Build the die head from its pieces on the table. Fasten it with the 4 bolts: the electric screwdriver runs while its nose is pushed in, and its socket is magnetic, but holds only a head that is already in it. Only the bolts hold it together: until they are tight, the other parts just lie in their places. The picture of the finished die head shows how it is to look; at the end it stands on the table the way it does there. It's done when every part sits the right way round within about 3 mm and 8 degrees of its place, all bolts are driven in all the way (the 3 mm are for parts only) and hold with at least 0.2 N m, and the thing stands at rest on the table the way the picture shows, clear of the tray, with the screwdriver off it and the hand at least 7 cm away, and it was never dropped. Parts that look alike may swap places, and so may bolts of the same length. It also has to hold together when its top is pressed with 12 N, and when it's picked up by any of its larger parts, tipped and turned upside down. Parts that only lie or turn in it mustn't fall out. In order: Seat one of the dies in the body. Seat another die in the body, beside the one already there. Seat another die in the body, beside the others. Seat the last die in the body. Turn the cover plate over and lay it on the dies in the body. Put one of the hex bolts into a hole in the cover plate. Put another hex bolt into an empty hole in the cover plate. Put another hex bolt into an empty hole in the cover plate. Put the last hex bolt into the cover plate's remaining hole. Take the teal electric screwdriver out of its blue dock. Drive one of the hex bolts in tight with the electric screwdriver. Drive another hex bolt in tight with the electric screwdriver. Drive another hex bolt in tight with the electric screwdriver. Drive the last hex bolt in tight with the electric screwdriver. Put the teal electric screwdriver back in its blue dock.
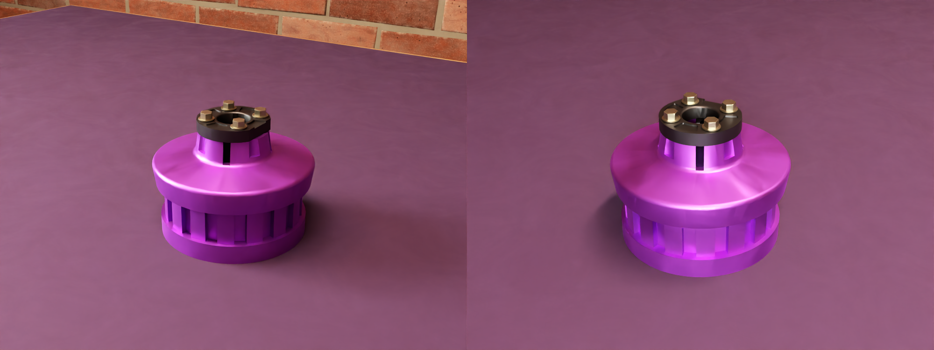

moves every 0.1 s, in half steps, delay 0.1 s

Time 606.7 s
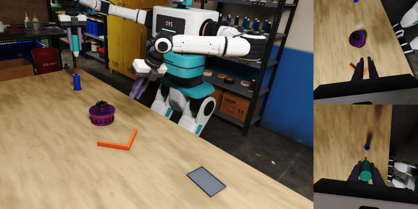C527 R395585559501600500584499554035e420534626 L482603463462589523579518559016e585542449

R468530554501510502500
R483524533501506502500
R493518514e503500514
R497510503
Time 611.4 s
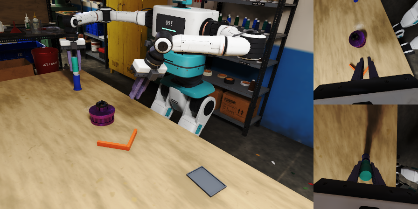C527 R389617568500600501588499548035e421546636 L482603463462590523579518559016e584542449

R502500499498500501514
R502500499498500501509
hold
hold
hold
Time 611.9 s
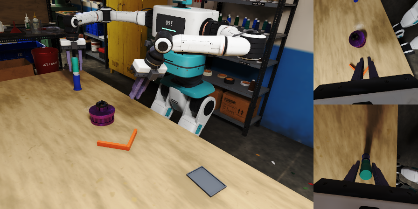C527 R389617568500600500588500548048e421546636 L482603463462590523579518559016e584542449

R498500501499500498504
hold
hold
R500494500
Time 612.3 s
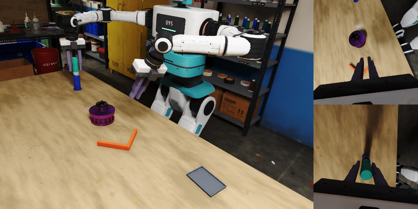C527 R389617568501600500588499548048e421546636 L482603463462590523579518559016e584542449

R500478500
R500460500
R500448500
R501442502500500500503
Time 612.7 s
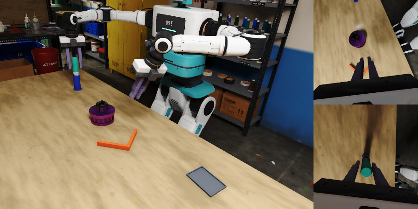C527 R389610568501600500588500548048e421543636 L482603463462590523579518559016e584542449

R500440500
R498442501
R498446501502500499500e501476491
R499452498 Le498500501
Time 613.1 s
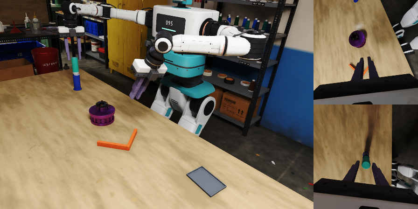C527 R389597568501600500588500548051e421539635 L482603463462590523579518559016e584543449

R501462497
R502476499
R501490502
hold
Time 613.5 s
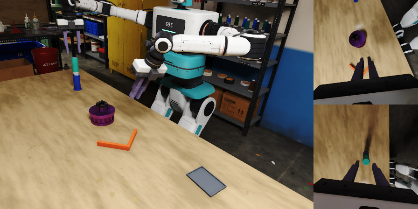C527 R389590568501600500588499548051e421537634 L482603463462590523579518559016e584542449

hold
hold
hold
hold
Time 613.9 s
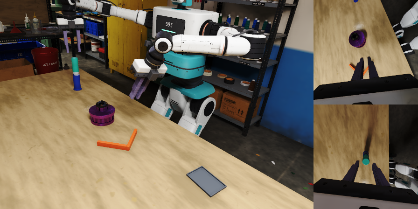C527 R389590568501600500588499548051e421537634 L482603463462590523579518559016e584542449

hold
hold
hold
hold
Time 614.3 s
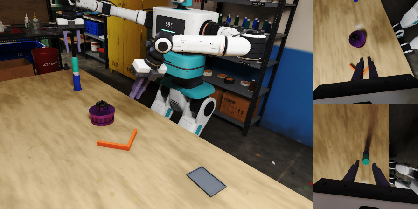C527 R389590568501600500588499548051e421537634 L482603463462590523579518559016e584542449

done
